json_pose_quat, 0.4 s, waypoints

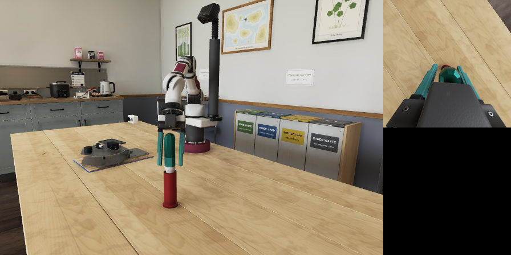R 445 449 142, 27 31 -91, 76 -65 0, 50. Camera 809 1027 377, -60 -78 -19, -80 61 1
{"arm": {"position": [0.445, 0.449, 0.142], "rotation": [0.088, -0.887, -0.412, -0.191], "gripper": 0.050}}

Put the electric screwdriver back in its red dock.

{"arm": {"position": [0.446, 0.448, 0.192]}}
